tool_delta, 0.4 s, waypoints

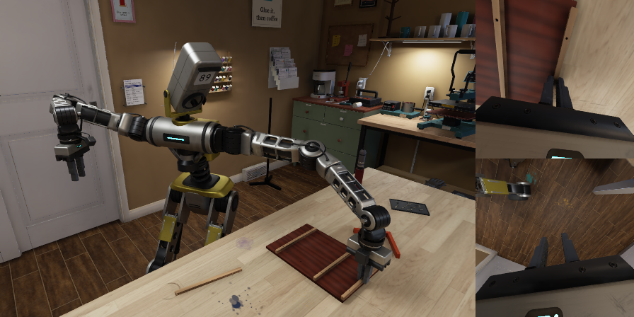R -547 422 925, 0 100 0, -11 0 -99, 27. L 382 652 699, 1 100 1, 63 0 -78, 7. Base. Camera 679, 0 36 93, 100 0 0

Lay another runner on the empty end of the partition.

R500500500500500500500 L501500505500500500493 B500500500
